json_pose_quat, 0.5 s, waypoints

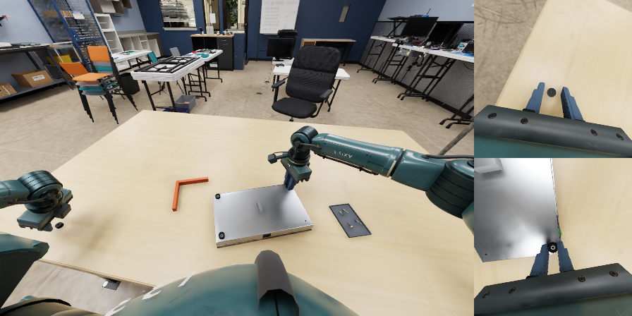R 529 -112 53, 0 1 -100, 90 43 0, 18. L 257 645 30, -9 49 -87, 98 18 0, 33. Base. Head 10 41. Camera 112 15 522, 74 13 -66, 17 -98 0
{"right": {"position": [0.529, -0.112, 0.053], "rotation": [0.003, -0.536, -0.844, -0.001], "gripper": 0.018}, "left": {"position": [0.257, 0.645, 0.030], "rotation": [0.197, -0.621, -0.741, -0.165], "gripper": 0.033}, "base": [0.000, 0.000, 0.000], "head": [0.174, 0.715]}

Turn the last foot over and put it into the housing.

{"right": {"rotation": [0.003, -0.537, -0.844, -0.003], "gripper": 0.014}, "left": {"position": [0.258, 0.645, 0.017], "gripper": 0.025}, "head": [0.171, 0.715]}
